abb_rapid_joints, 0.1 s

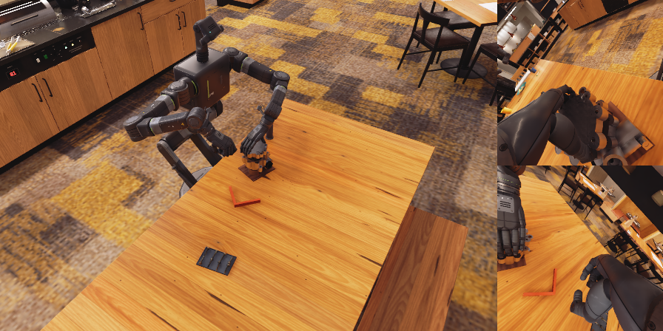R joints 92 86 -70 109 93 -71 4, 430 -404 302, 0 0 -100, 94 34 0, 11, tips 17 29 106, 17 65 108, 6 44 74, -10 40 66, -21 39 60. L joints 81 5 -82 77 103 -65 -53, 420 -143 151, 7 -4 -100, 45 89 -1, 96, tips 15 7 123, 21 -122 112, 4 -108 125, -12 -113 118, -28 -109 98. Torso joints 278. Base. Camera 1218 -1384 1383, -41 61 -67, 84 55 -2
T_ROB_R: MoveAbsJ [92.4,86.3,-70.3,109.4,93.4,-71.4,4.4], vmax, fine, tool0;
T_ROB_R: g_MoveTo 10.6;
T_ROB_R: Set_thumb [17.4,28.9,106.5];
T_ROB_R: Set_index [17.4,65.2,107.7];
T_ROB_R: Set_middle [6.2,43.8,73.9];
T_ROB_R: Set_ring [-10.2,40.3,66.1];
T_ROB_R: Set_little [-20.9,38.7,59.8];
T_ROB_L: MoveAbsJ [81.1,5.3,-82.2,77.0,102.5,-65.4,-52.6], vmax, fine, tool0;
T_ROB_L: g_MoveTo 96.0;
T_ROB_L: Set_thumb [14.5,7.2,122.8];
T_ROB_L: Set_index [20.6,-122.0,111.7];
T_ROB_L: Set_middle [3.8,-108.3,125.4];
T_ROB_L: Set_ring [-12.4,-113.4,118.0];
T_ROB_L: Set_little [-28.5,-109.4,98.1];
Set_torso [278.1];
Set_base [0.0,0.0,0.0];

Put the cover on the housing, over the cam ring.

T_ROB_R: g_MoveTo 10.5;
T_ROB_R: Set_index [17.3,65.4,107.5];
T_ROB_R: Set_middle [6.2,43.9,73.9];
T_ROB_R: Set_ring [-10.2,40.4,66.1];
T_ROB_R: Set_little [-21.2,39.2,59.4];
T_ROB_L: MoveAbsJ [80.0,5.0,-82.5,76.4,102.0,-64.9,-53.6], vmax, fine, tool0;
T_ROB_L: g_MoveTo 92.1;
T_ROB_L: Set_thumb [11.4,-19.7,124.8];
T_ROB_L: Set_index [20.7,-120.0,112.7];
T_ROB_L: Set_middle [5.8,-89.3,126.9];
T_ROB_L: Set_ring [-13.4,-106.4,120.2];
Set_base [0.0,0.2,0.0];
